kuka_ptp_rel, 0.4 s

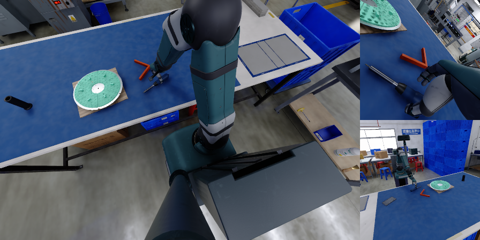R joints -12 18 127 -2 -4, 532 116 67, 1 -4 -100, 96 26 0, 58, tips 15 10 124, 21 83 125, 4 83 125. Torso joints 511. Base. Camera -7 155 676, 34 -12 -93, -33 -95 0

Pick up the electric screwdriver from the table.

PTP_REL {A1 -0.60, A2 3.61, A3 -1.11, A4 -3.08, A5 -3.89}
GRIP(58.3)
